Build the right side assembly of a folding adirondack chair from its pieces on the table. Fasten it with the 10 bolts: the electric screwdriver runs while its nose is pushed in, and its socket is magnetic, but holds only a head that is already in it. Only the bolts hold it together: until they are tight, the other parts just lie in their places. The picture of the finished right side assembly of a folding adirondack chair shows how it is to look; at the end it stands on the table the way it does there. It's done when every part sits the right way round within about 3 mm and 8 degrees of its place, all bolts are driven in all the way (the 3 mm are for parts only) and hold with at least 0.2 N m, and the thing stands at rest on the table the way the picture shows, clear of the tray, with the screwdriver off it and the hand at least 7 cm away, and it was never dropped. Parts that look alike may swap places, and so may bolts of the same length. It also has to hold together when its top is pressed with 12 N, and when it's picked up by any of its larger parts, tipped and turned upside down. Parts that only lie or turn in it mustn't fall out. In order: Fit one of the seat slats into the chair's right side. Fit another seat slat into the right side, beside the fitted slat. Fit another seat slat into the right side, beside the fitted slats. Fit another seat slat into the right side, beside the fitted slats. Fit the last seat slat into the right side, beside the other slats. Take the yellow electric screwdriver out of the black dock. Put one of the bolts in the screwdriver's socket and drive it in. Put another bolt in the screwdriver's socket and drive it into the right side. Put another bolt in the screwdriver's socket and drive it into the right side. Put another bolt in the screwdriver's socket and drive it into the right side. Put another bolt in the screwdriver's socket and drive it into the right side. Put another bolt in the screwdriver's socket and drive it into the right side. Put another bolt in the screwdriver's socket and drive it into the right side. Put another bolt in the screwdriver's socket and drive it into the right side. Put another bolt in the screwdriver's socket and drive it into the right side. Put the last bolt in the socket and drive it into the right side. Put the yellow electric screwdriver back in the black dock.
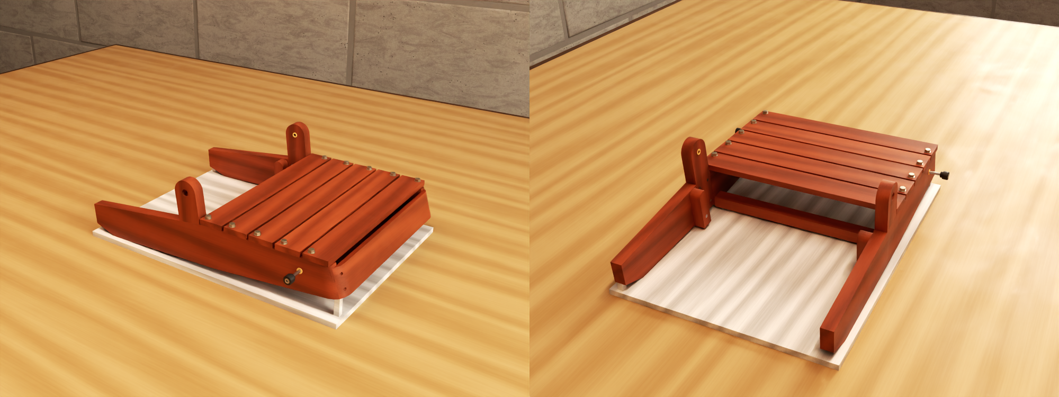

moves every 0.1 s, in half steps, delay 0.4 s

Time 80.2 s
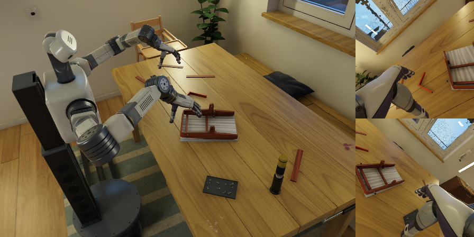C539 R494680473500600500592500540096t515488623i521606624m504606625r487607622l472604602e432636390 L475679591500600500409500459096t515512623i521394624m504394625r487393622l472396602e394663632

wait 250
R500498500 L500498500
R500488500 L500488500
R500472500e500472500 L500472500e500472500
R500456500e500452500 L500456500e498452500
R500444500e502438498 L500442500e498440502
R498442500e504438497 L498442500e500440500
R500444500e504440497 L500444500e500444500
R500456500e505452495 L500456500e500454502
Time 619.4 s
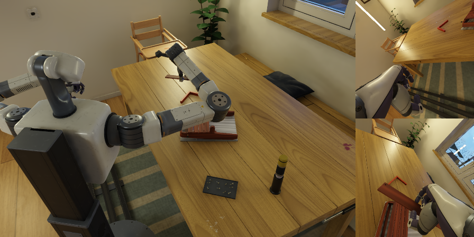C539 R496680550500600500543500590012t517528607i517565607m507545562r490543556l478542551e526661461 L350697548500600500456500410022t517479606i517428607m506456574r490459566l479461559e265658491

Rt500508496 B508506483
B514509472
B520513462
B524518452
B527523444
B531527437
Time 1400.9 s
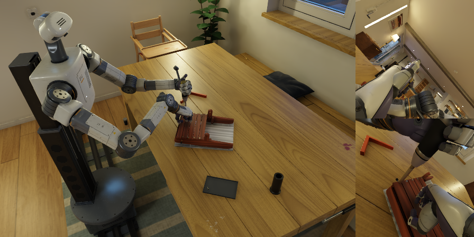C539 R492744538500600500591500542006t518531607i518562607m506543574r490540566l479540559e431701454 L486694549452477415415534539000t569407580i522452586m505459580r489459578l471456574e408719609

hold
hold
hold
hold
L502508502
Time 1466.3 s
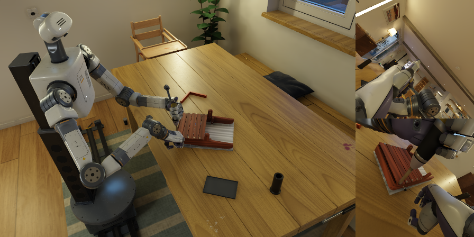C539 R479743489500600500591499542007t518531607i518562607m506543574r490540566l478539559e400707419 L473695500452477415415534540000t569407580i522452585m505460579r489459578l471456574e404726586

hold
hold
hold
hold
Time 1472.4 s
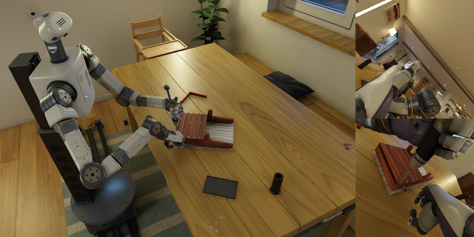C539 R479743489500600500591499542007t518531607i518562607m506543574r490540566l478539559e400707419 L473695500452477415415534540000t569407580i522452585m505460579r489459578l471455574e404726586

R500458500 L500460500
R498462500 L502460500
R502466498 L500456500
R500474498 L500452500
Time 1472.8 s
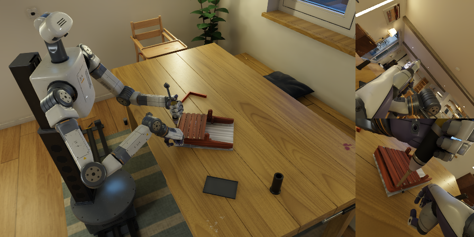C539 R480738489500600500591499542007t518531607i518562607m506543574r490540566l478539559e402706419 L473691500452476416414534539000t569407580i522452585m505460579r489459578l471456574e404725587

R500480500 L500444500
L500444500
R500496500 L498446500e519482517
L498458500
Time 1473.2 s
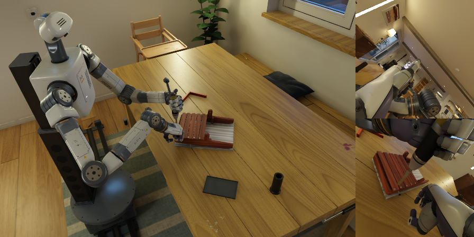C539 R480731489500600500591499542007t518531607i518562607m506543574r490540566l478539559e404704419 L474683500452476416414534539000t569407580i522452585m505460579r489459578l471456574e407724588

L498472500
L498484500
L500492500
hold
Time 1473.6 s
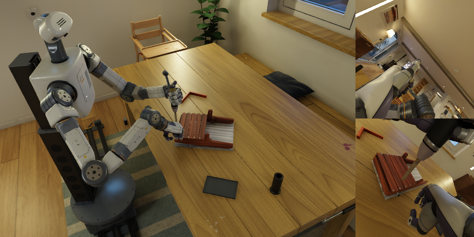C539 R480729489500600500591500542007t518531607i518562607m506543574r490540566l478539559e404703419 L473672500452476416414534539000t569407580i522452585m505460579r489459578l471456574e410721590

hold
hold
hold
hold
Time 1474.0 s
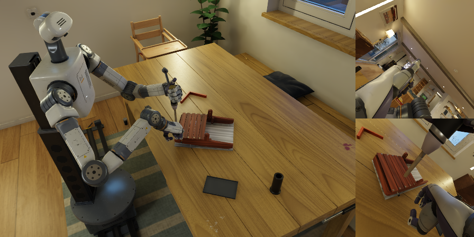C539 R480729489500600500591500542007t518531607i518562607m506543574r490540566l478539559e404703419 L473669500452477416414534539000t569407580i522452585m505460579r489459578l471456574e412720591

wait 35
B501498499
B502494498
R500500500 B504488497
B507481495
B510475493
B512469491
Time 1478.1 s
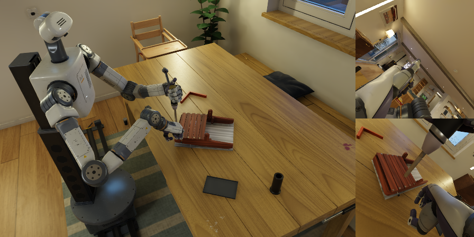C539 R480729489500600500591500542007t518531607i518562607m506543574r490540566l478539559e404703418 L474669500452476416415534539000t569407580i522452585m505460579r489459578l471456574e412720591

L501500496 B514464490
B516459488
B518455487
B521450485
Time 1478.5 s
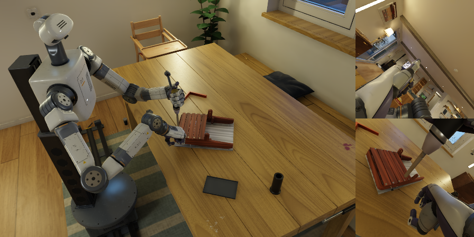C539 R483729478500600500592500540007t518531607i518562607m506543574r490540566l478539559e406703411 L477669489450476416415534541000t569407580i522452585m505460579r489459578l471456574e416720583

B523446484
B525443483
B527440483
B530437482
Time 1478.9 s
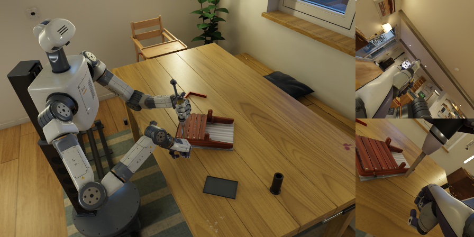C539 R488729456501600500593499537007t518531607i518562607m506543574r490540566l478539559e409703392 L483669467447476418417534544000t569407580i522452585m505460579r489459578l471456574e425720564

B532435481
B533434480
B534433480
B535434480
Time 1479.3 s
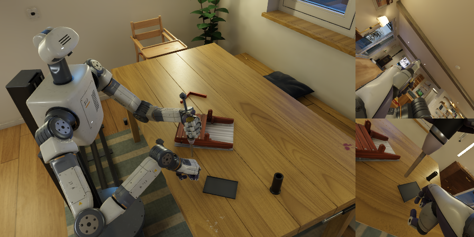C539 R497729425500600500595499532007t518531607i518562607m506543574r490540566l478539559e414703366 L492669436443476421419534548000t569407580i522452585m505460579r489459578l471456574e438720537

B537434480
B538435480
B538436480
B539437480
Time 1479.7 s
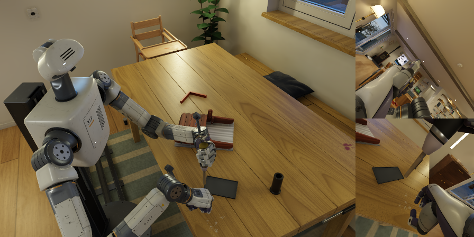C539 R506729388500600500596500527007t518531607i518562607m506543574r490540566l478539559e420703335 L502669400439476424422534553000t569407580i522452585m505460579r489459578l471456574e453720504

B539440481
B537443482
B536446483
B535450484
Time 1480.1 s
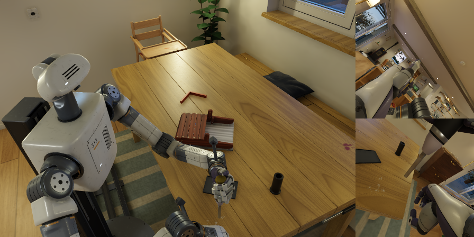C539 R515729352500600500598500521007t518531607i518562607m506543574r490540566l478539559e425703304 L511669364435476428425534557000t569407580i522452585m505460579r489459578l471456574e469720470

B533453485
B531457486
B529463487
B526467488
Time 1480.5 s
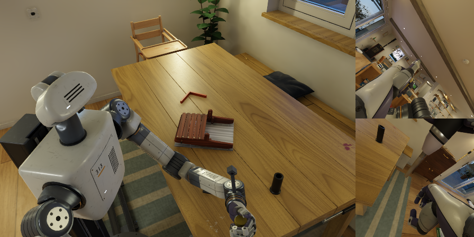C539 R522729320500600500599499516007t518531607i518562607m506543574r490540566l478539559e430703275 L519670332431476432428534561000t569407580i522452585m505460579r489459578l471456574e482720439

B522471490
B519476492
B515481494
B511486495
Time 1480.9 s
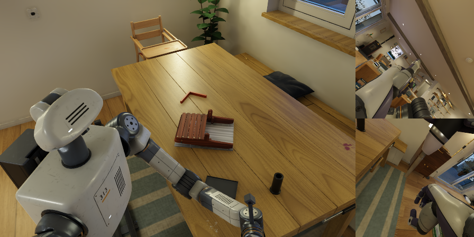C539 R528729295500600500599500512007t518531607i518562607m506543574r490540566l478539559e434703253 L525670307428476434431534564000t569407580i522452585m505460579r489459578l471456574e493720415

B507491497
hold
hold
hold
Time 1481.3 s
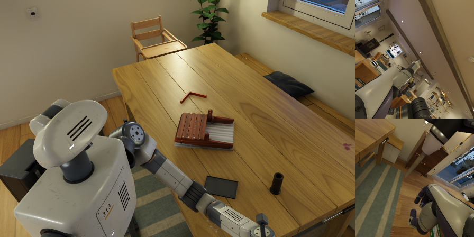C539 R531729281500600500600500510007t518531607i518562607m506543574r490540566l478539559e436703240 L528670293427476436432534565000t569407580i522452585m505460579r489459578l471456574e499720401

hold
hold
hold
hold
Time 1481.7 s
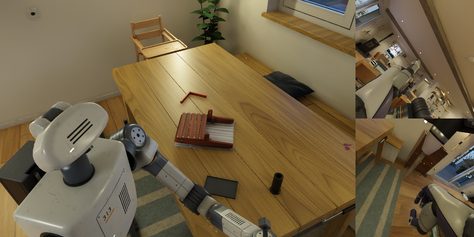C539 R531729279500600500600500509007t518531607i518562607m506543574r490540566l478539559e437703238 L529669292427476436432534565000t569407580i522452585m505460579r489459578l471456574e501720398

hold
hold
hold
hold
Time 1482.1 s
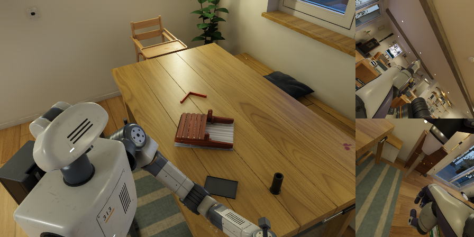C539 R531729279500600500600500509007t518531607i518562607m506543574r490540566l478539559e437703238 L529670291427476436432534565000t569407580i522452585m505460579r489459578l471456574e501720398

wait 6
R501498508500498500500 L501500508
R505498519500496500500 L505500517500496498500
R513496538500494500500 L515502538500490500500
R520494557500490500500 L523504555502486500500
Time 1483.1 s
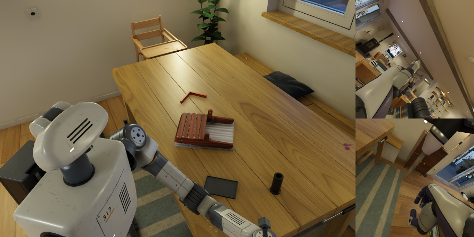C539 R531729279500600500600500509007t518531607i518562607m506543574r490540566l478539559e437703238 L529669292427476436432534565000t569407580i522452585m505460579r489459578l471456574e501720398

R528492580500486500500 L533504576502484500500
R534492596500482500500 L540504591500480498500
R540494603500480500500 L545508600500478498500e483516578
R542496602500480500500 L546510602500476498500
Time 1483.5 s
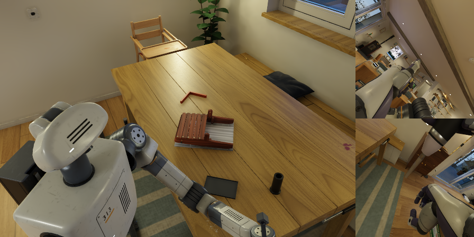C539 R532728284500600500599500512007t518531607i518562607m506543574r490540566l478539559e439704239 L531670296430476433429534562000t569407580i522452585m505460579r489459578l471456574e500721401

R542496602500480500500 L546508602500478500500
R540494607500480500500 L546508602500478500500e476508571
R540492607500480498500 L546508602500478500500
R538492607500480498500 L546508602500476498500
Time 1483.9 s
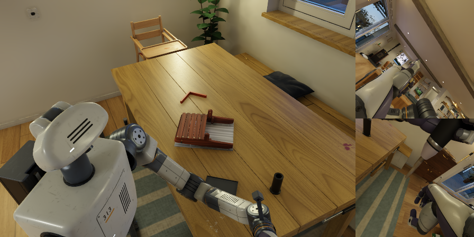C539 R540727303500600500597500524007t518531607i518562607m506543574r490540566l478539559e452707248 L539671314439477424422534552000t569407580i522452585m505460579r489459578l471456574e497724414

R538492605500480500500 L546508602500476498500
R538492603500480500500 L548508601502476498500e474498553
R540492603500480500500 L549508599502478500500
R539492601502480498500 L549506599500478500500
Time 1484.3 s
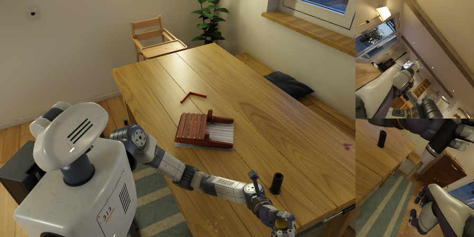C539 R548726324500600500593500538007t518531607i518562607m506543574r490540566l478539559e467707261 L549673334453476415414534539000t569407580i522452585m505460579r489459578l471456574e492726428

R537492601502480498500 L547506598500478500500
R537492601502480498500 L547506598500476500500e482496536
R538492603500480500500e550448571 L545506598500476500500
R539494601500480500500e553426560 L546508602500476498500
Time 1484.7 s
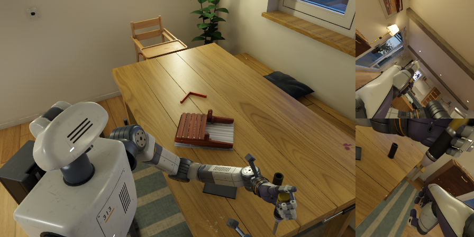C539 R556725345500600500586500550007t518531607i518562607m506543574r490540566l478539559e479704275 L559675354467477409409534524000t569407580i522452585m505460579r489459578l471456574e487726438

R537494589500482498500e547420553 L546508602502476498500
R531494576502486498500e535432551 L545506600502478500500
R522494555502490498500e523450543 L545504598500476500500
R512496536502494500500 L545504596500476500500
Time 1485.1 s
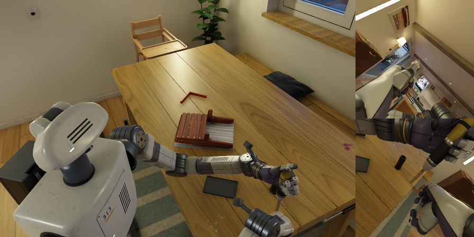C539 R563723365500600500578500562007t518531607i518562607m506543574r490540566l478539559e488698291 L569677374482476405406534509000t569407580i522452585m505460579r489459578l471456574e483726445

R505500517e505484515 L544506594500476500500
L545508596502478500500
L539508587502480500500
L532508572502482500500e506494513
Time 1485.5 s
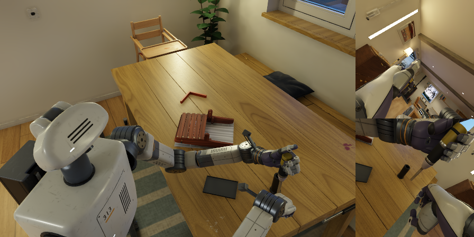C539 R569722379500600500572500569007t518531607i518562607m506544574r490540566l478539559e496684302 L579678394498476403406534493000t569407580i522452585m505460579r489459578l471456574e481725450

L522504549500486500500
R500498500 L513502528500492500500
R500498500 L506498513
L503498504502498500500
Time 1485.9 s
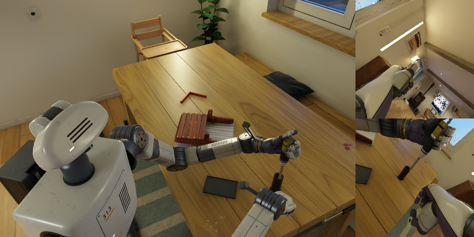C539 R569723381500600501572500570007t518531607i518562607m506544574r490540566l478539559e496681303 L588680412512476404408534480000t569407580i522452585m505460579r489459578l471456574e482723451

hold
L500498500
hold
hold
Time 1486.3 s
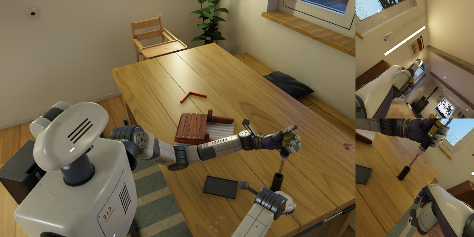C539 R570722381500600501572499570007t518531607i518562607m506544574r490540566l478539559e497682304 L591681418517476404409534475000t569407580i522452585m505460579r489459578l471456574e482723452

hold
hold
hold
L498498500502500502500
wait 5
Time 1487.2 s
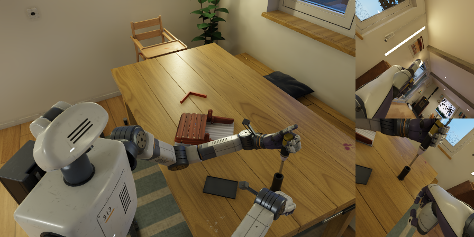C539 R569723381500600501572499570007t518531607i518562607m506544574r490540566l478539559e497682304 L591681418518476404409534475000t569407580i522452585m505460579r489459578l471456574e482722452

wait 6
L500500498
L500502498
L500508498500498500500
L498514498
L497520496
L499526496
L499532496
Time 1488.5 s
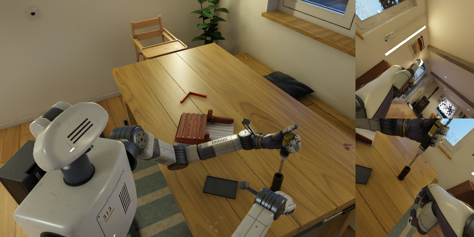C539 R569722381500600501572499570007t518531607i518562607m506544574r490540566l478539559e497682304 L591681418518477404409534475000t569407580i522452585m505460579r489459578l471456574e482722453

L500538498
L500544498
L500550498
L500552498e496508487
